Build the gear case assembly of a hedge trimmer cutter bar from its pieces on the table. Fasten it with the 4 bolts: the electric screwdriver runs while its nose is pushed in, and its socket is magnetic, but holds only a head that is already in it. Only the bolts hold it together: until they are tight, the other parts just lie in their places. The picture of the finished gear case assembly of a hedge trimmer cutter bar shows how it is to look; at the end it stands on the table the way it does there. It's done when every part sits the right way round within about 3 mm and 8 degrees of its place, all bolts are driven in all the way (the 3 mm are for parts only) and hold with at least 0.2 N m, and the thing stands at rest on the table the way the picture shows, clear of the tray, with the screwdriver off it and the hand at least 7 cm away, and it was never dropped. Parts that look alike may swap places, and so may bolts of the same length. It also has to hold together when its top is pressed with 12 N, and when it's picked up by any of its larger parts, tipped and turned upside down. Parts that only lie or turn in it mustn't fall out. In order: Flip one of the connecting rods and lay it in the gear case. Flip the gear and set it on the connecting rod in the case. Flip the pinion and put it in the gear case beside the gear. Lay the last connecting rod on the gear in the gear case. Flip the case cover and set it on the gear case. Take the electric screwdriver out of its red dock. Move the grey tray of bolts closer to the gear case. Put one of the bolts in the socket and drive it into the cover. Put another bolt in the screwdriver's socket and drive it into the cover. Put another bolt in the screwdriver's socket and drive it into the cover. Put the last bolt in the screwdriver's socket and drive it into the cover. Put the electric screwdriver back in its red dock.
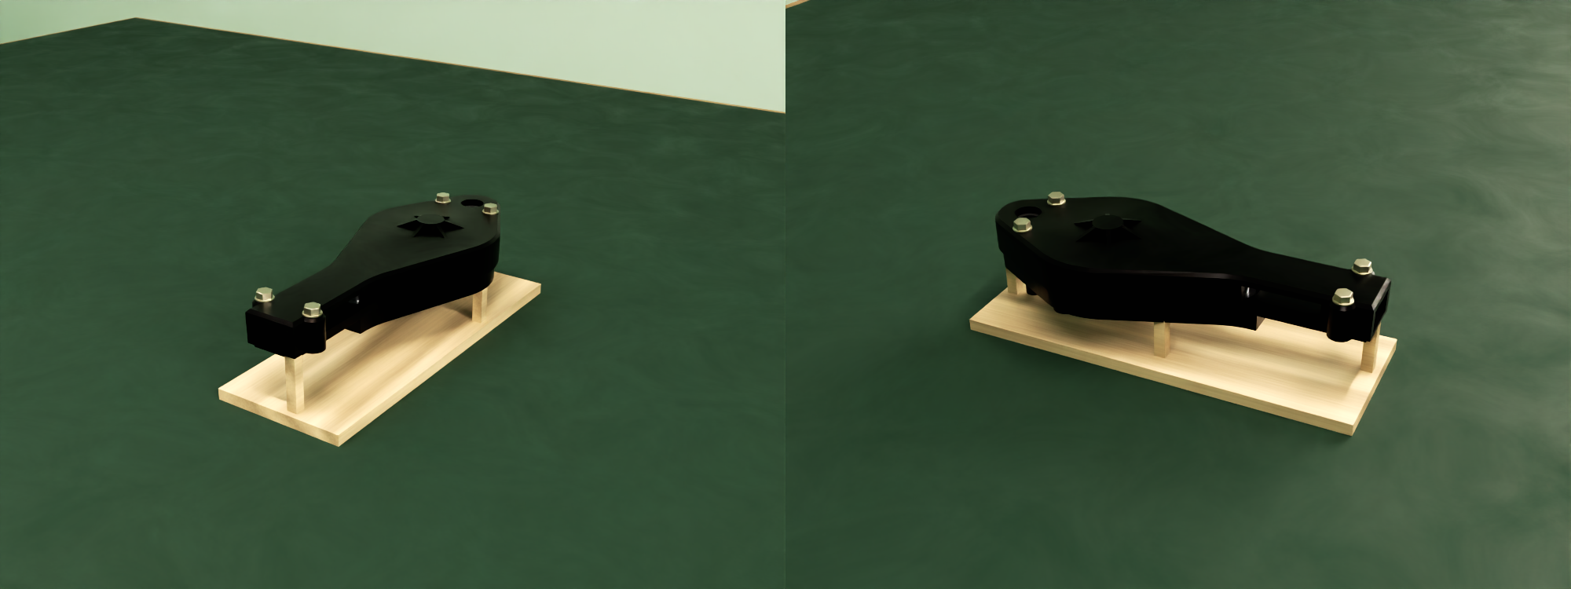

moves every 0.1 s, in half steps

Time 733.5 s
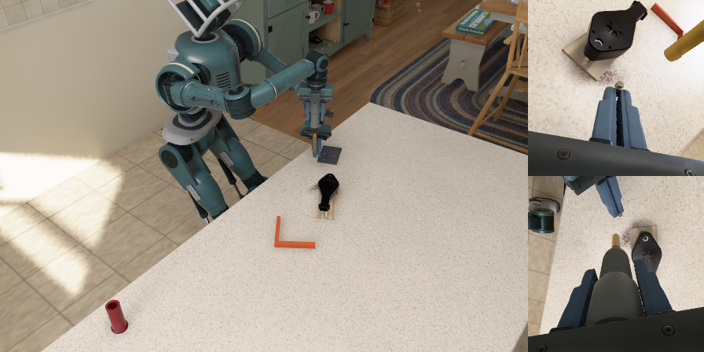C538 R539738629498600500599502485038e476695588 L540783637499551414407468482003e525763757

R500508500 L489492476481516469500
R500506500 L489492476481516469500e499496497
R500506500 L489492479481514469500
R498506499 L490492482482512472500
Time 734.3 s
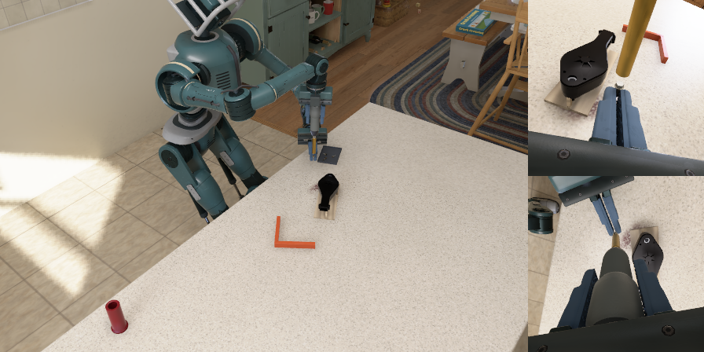C538 R539741629498600500599502485038e476697588 L537781630498533406400498501003e525762756

R500502500 L500500500500500500500
L500500500
hold
R500498500
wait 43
R497502501
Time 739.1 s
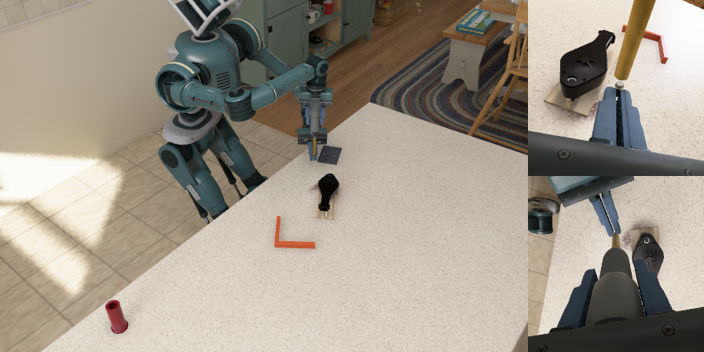C538 R539742629498600500599502485038e476697588 L537781630498533406400498501003e525763756

R497504501
R497506501
R499506502
hold
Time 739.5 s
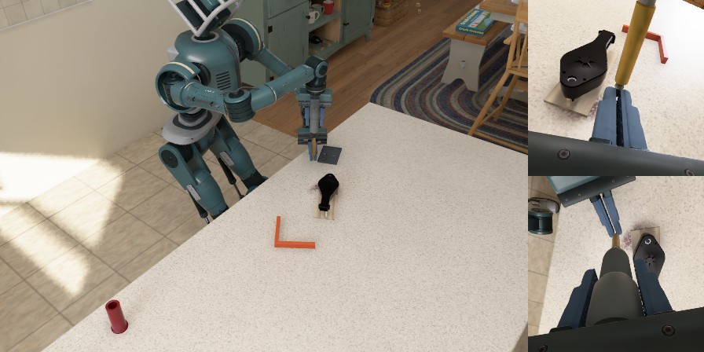C538 R538744629498600500599502485038e476698587 L537781630498533406400498501003e525763756

hold
hold
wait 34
R500502500
R500506500
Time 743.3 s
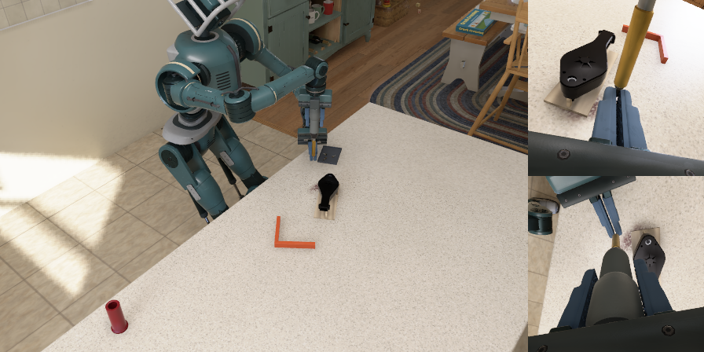C538 R538744629498600500599502485038e476698587 L537781630498533406400498501003e525763756

R500506500
hold
hold
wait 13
R500502500500504500500
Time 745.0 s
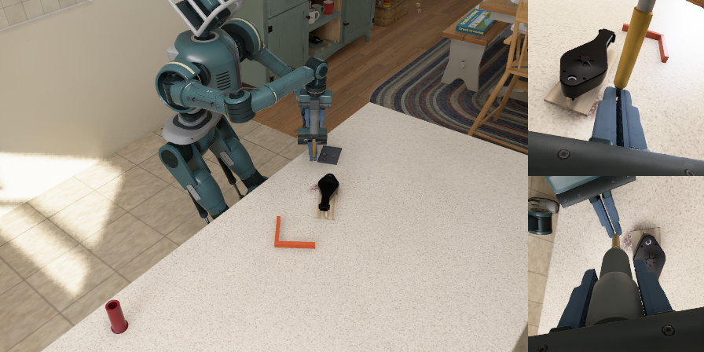C538 R538745629498600500599502485038e476698587 L537781630498533406400498501003e525763756

R501502498500518500500
R501500498498532499500
R499500497498538499500
R498500499498538499500
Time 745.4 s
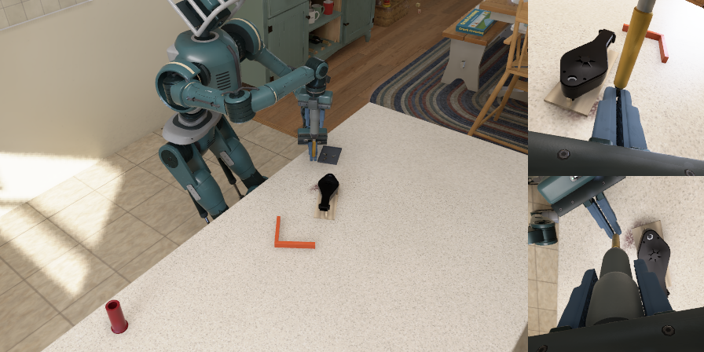C538 R538744629498600500596502470038e476698587 L537781630498533406400498501003e525763755

R498502499498540499500
R500502500498540499500
R501502498500536500500
R501502498500534500500
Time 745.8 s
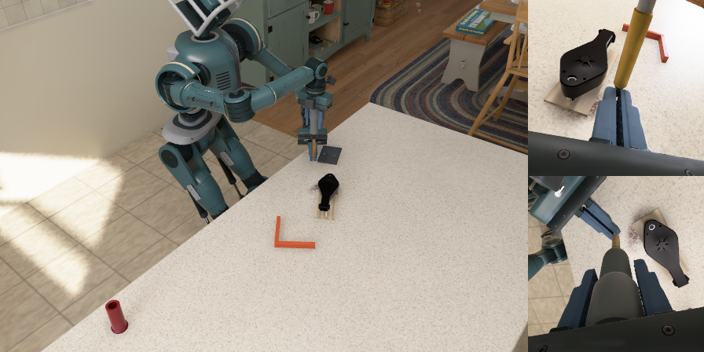C538 R538745628498600501582502443038e476698587 L537781630498533406400498501003e525763755

R500502500498534499500
R500498500498524499500 L499500502498500499500
R500498500498498499500
R500496500500474500500
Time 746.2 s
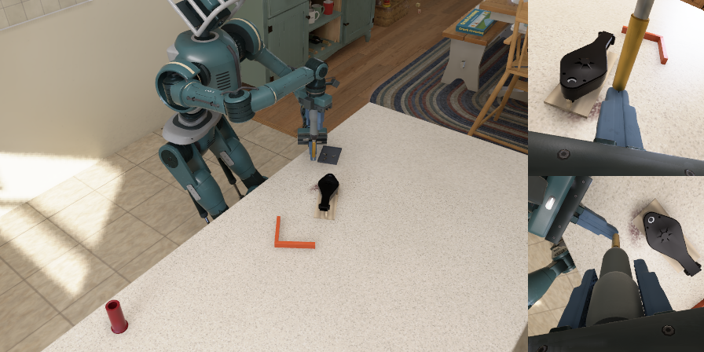C538 R538745628498600501573502432038e476698587 L537781630498532405400499501000e525763756

R500496500500462500500
R500496500500460500500
R502498501501462498500
R502498501501462498500
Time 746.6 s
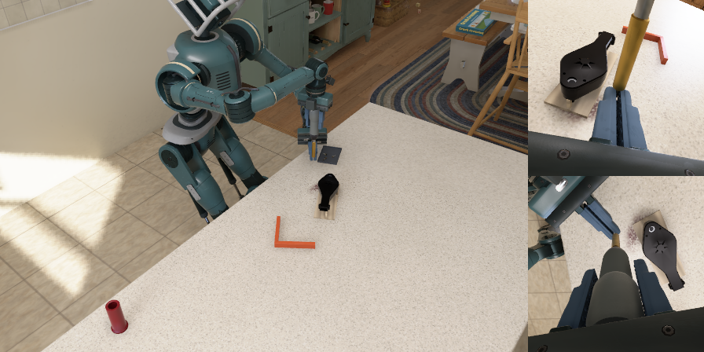C538 R538745628498600500587502451038e476698587 L537781630498532405400499501003e525763756

R500496500501462498500
R500496500500466500500
R500498500500480500500 L500500500
hold
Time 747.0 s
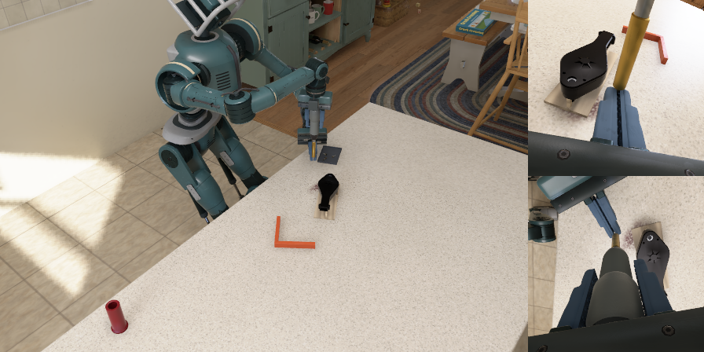C538 R538745628498600500597502474038e476699587 L537781630498532405400499501002e525763756

hold
hold
hold
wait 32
L500500500500500500515
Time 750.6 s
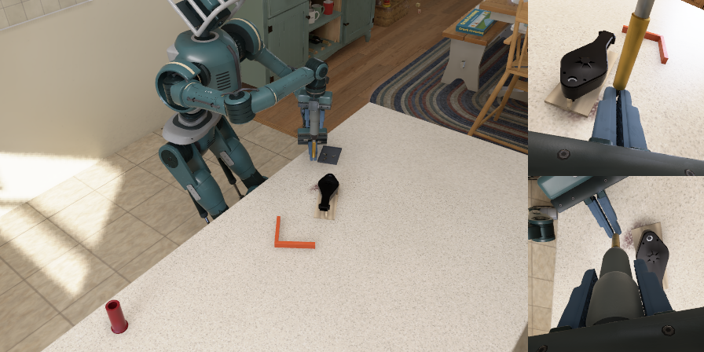C538 R538745628498600500597502475038e476699587 L537781630498533405400499501003e525763756

L500500500500500500510
hold
hold
R500496500
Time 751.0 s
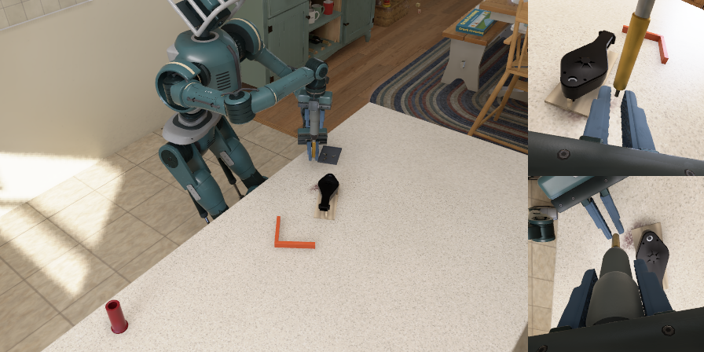C538 R538745628498600500597502475038e476699587 L537781630498533405400499501013e525763756

R501486498 L499498509
R502474494 L499494516
R502472471 L504488517506498502503
R503478438 L508484510513496501496
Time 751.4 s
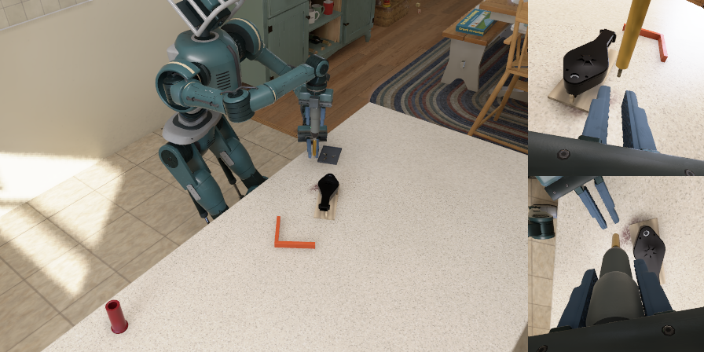C538 R539741624498600500597502475038e476697587 L537779633499535406400498501016e525762758

R504490411 L516486479521492501500
R504500403 L518492445525490502492
R504504401 L522496424529488502500
R504504401498500499500 L522500420531488503494
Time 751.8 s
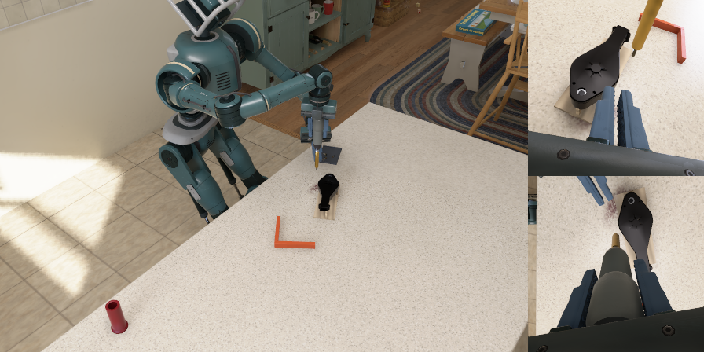C538 R540741604498600500597502475038e470698581 L541778622504552415400497493001e528761744

R502504400 L521500418529488502500
R501506401 L520500420529488502500
R503510405 L517508428525490502500
R504518415 L514518440519492500500
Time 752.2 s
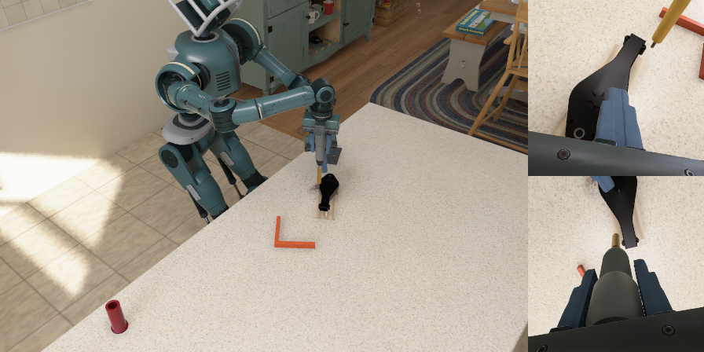C538 R540743584498600500597502475038e466699578 L545779606509567427401498485000e529755721

R503528436 L511530457512494500500
R501538458 L508534469
R498536480 L505532482
R499532494 L502526489
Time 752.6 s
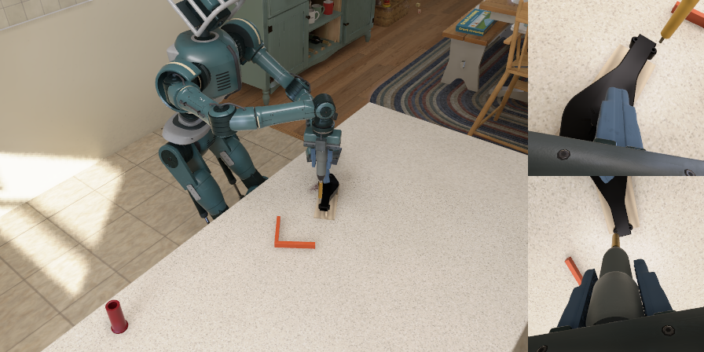C538 R540751576498600500597502475038e464703576 L546785600511570429401498483000e527753712

R499518502 L503514495501500498500
hold
hold
hold
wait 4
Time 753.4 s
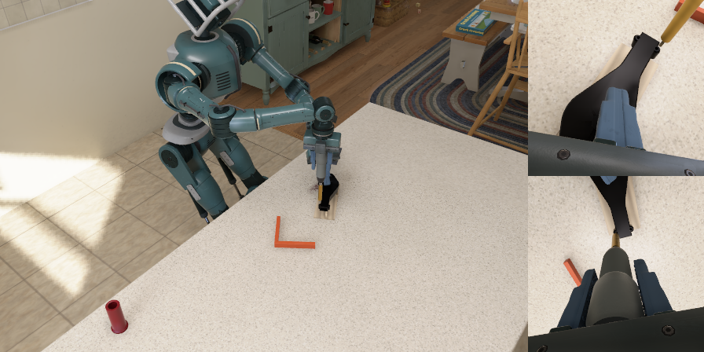C538 R540753576498600500597502475038e464704576 L547787599511570430401499483000e526753711

hold
hold
hold
hold
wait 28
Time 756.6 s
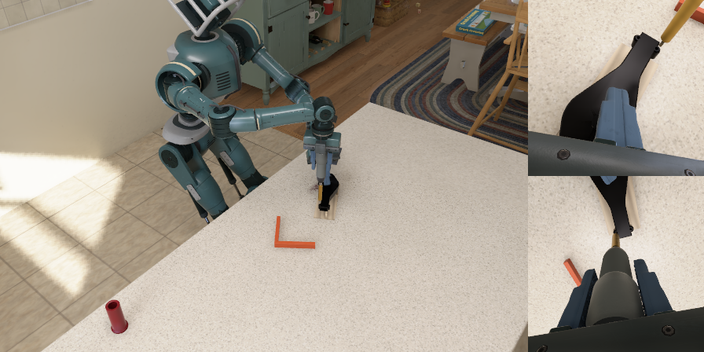C538 R540753576498600500597502475038e464704576 L547787599511570430401499483000e526753711

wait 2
R500498500
R502504501
R503508502
R501506503500498500500
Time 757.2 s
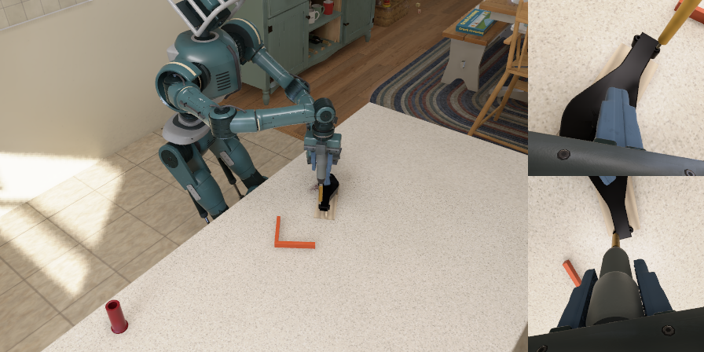C538 R540754576498600500597502475038e464704576 L547787599511570430401499483000e526753711

hold
R500496500
hold
hold
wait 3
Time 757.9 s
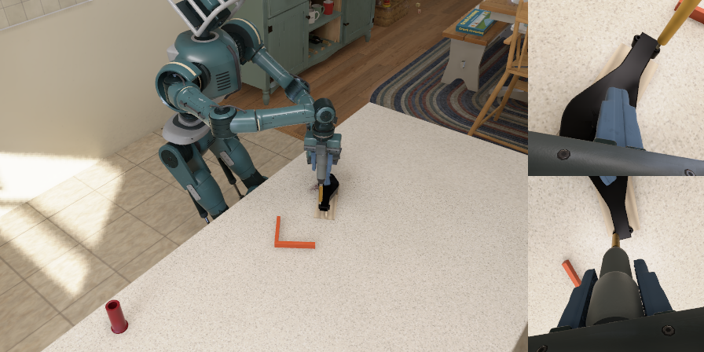C538 R540754576498600500597502476038e465705576 L547787599511570430401499483000e526753711

hold
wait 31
R500500500
R500504500
R500506500
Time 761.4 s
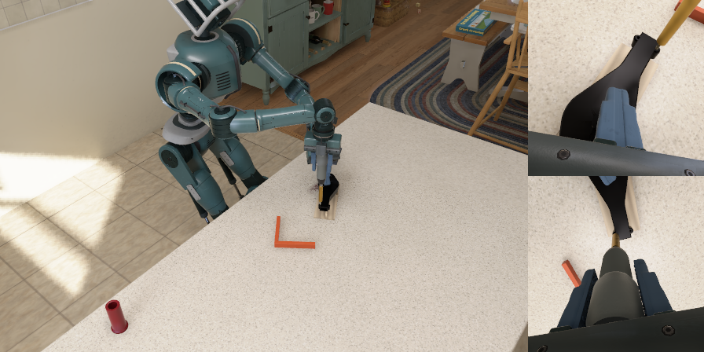C538 R540755576498600500597502476038e465705576 L547787599511570430401499483000e526753711

hold
hold
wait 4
R499500502 L498502499
R499502502 L499504497
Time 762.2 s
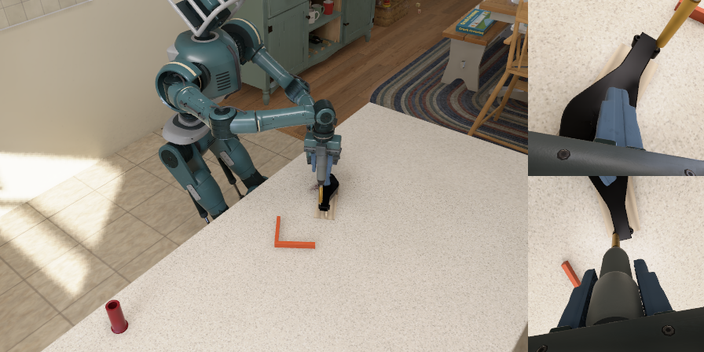C538 R540755576498600500597502476038e464705576 L547787599511570430401499483000e526753711

R500506500 L499506497
R500508500 L500506496
R500510500 L500508496
R500510500 L500508496
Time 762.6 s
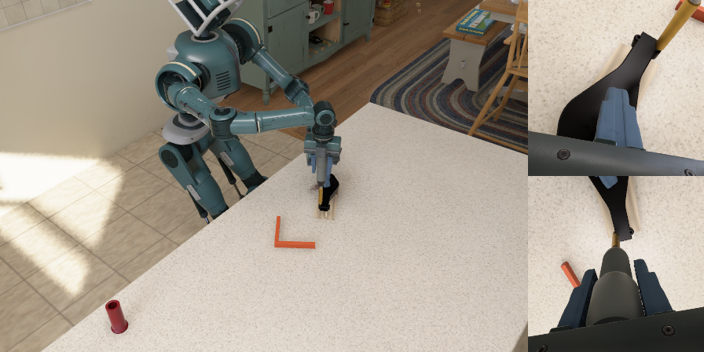C538 R540757576498600500597502476038e464706576 L547788598511570430401499483000e526753710

L502508497502500501500
R500510500 L502508497
hold
L501508498
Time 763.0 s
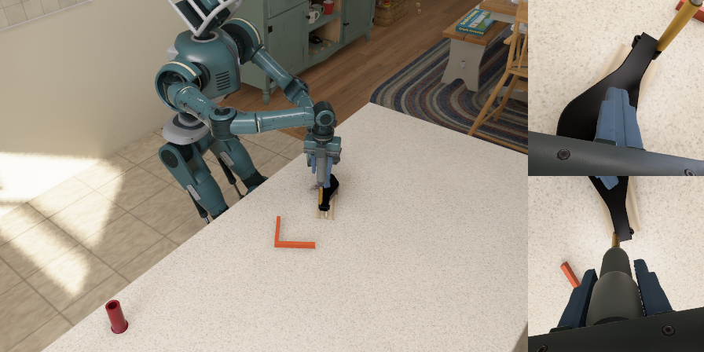C538 R540757577498600499597501476038e465706576 L547788598511570430401499484000e525752709

hold
R501510498
hold
hold
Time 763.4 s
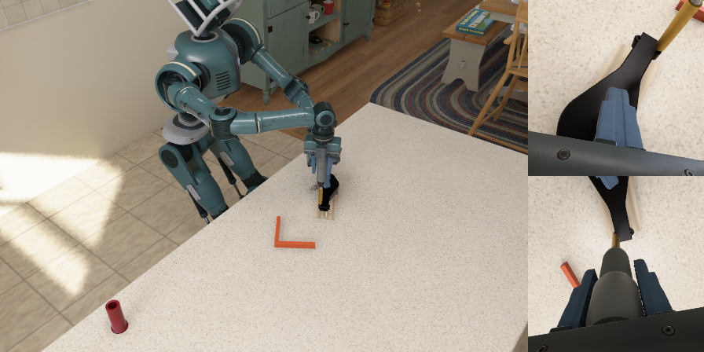C538 R540757576498600500597502476038e465706576 L547788598511570430401499483000e525752709

R500510500
hold
hold
R500510500
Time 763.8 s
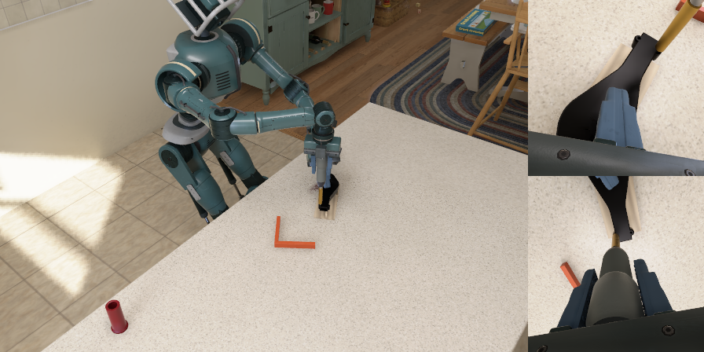C538 R540757577498600499597501476038e465706576 L547788598511570430401499483000e525752709

hold
R500510500
hold
R500510500
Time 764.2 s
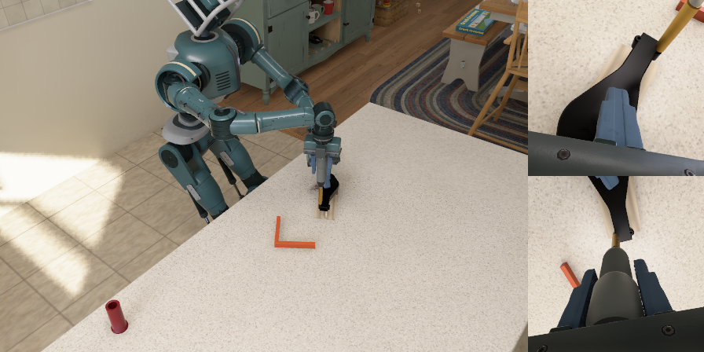C538 R540758577498600499597501476038e464706576 L547788598511570430401499483000e525752709

hold
R500510500
hold
hold
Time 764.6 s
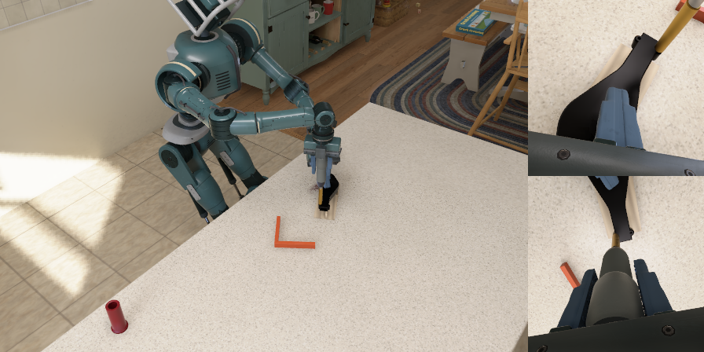C538 R540758577498600499597501476038e464706576 L547788598511570430401499483000e525752709

hold
R500510500
hold
hold
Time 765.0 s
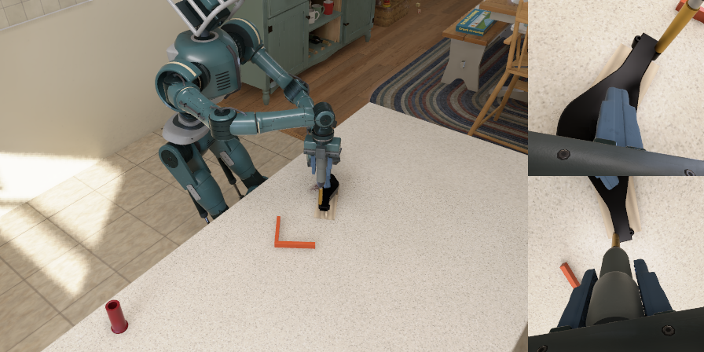C538 R540758577498600499597501476038e464706576 L547788598511570430401499483000e525752709

L500508500
R501510498
hold
R500510500
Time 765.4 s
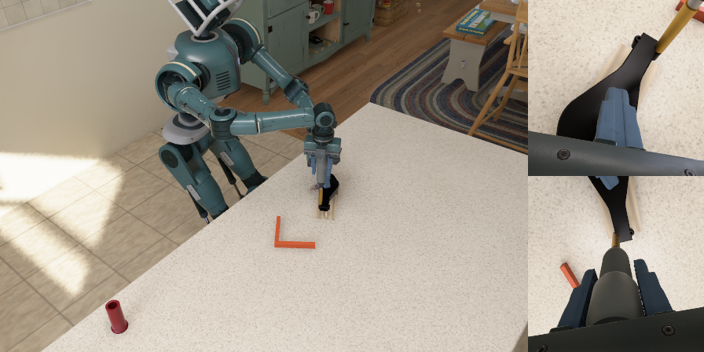C538 R540758577498600500597502476038e465706576 L547788598511570430401499483000e525752709

hold
hold
hold
hold
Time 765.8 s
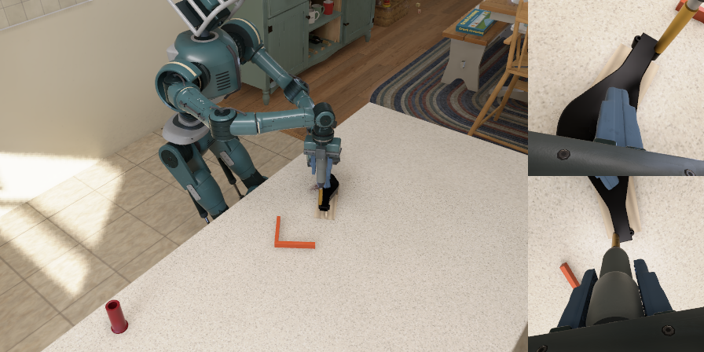C538 R540758577498600499597501476038e464706576 L547788598511570430401499483000e525752709

hold
R501510498
hold
hold
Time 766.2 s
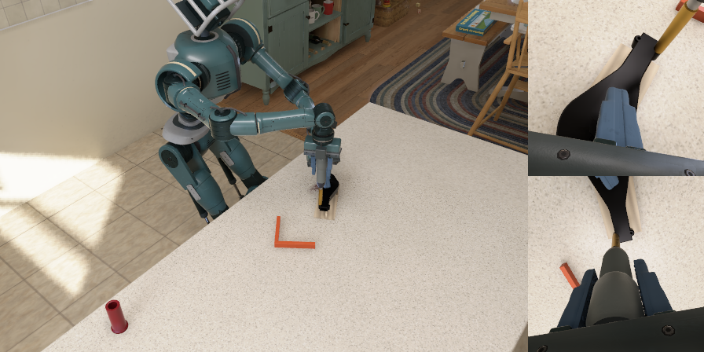C538 R540758576498600500597502476038e465707576 L547788598511570430401499483000e525752709

hold
hold
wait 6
R500508500
R500502500
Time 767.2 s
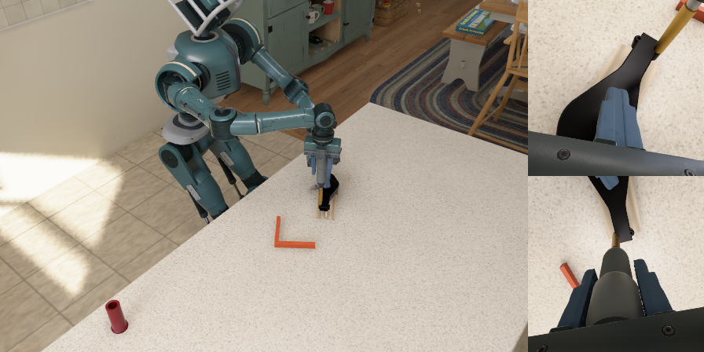C538 R540758576498600500597502476038e464707576 L547788598511570430401499483000e525752709

R498494499e497490498
R498478499
R500460500
R499452502
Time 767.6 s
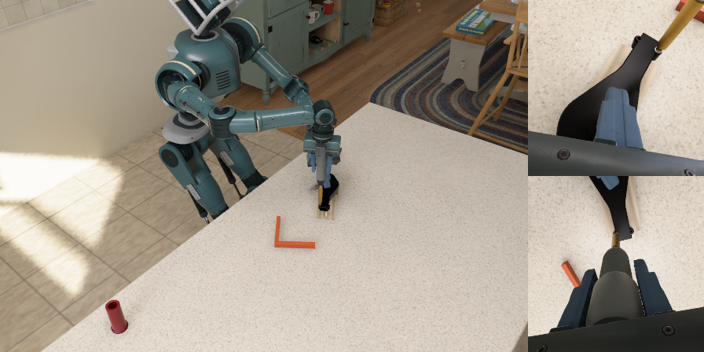C538 R540754576498600500597501476038e464704576 L547788598511570430401499483000e525752709

R502464501
R501480498
hold
hold
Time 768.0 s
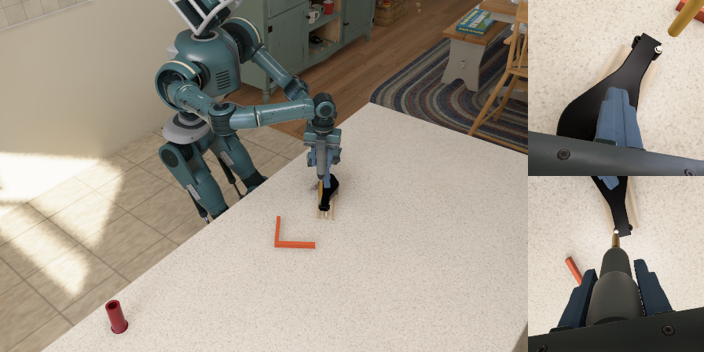C538 R540750576498600500597502476038e464702576 L547788598511570430401499483000e525752709

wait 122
L499504502
L499494509
L497478517
L497458527
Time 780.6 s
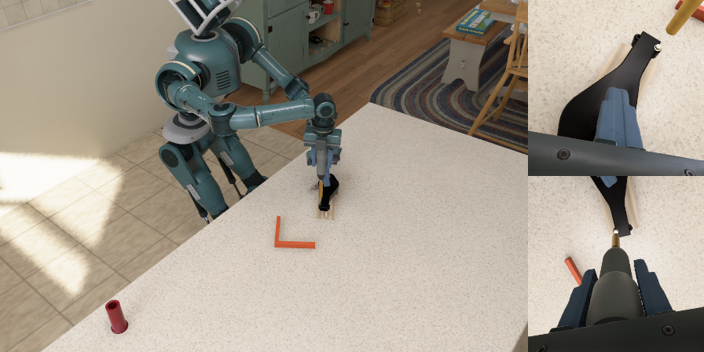C538 R540750576498600500597502476038e465702576 L547787599511571430401499483000e526752711

L499452539507502500500
L504466561517508499500
L509486576526512500514
L516506583532514499506
